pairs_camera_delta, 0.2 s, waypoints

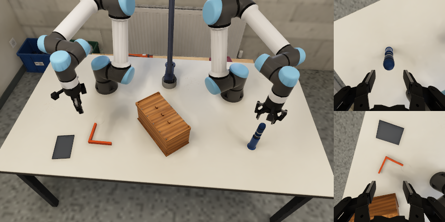R -420 -26 1178, 0 63 77, -35 -73 59, 60. L 478 36 1181, -2 64 77, -91 -33 25, 62. Camera 1197, 0 -63 -78

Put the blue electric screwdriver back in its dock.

done
